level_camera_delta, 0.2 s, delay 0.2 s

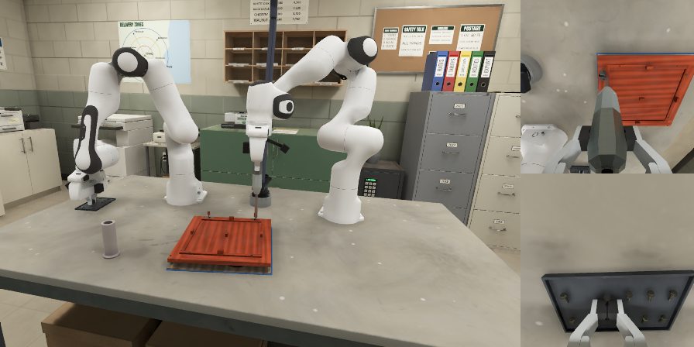R -726 475 1245, 0 100 0, 13 0 99, 2. L -2 245 1037, -1 100 0, -4 0 -100, 34. Camera 494, 1 25 97, 100 -3 0

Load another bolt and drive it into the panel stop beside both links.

R520463484502518490499 L488455494500500500466
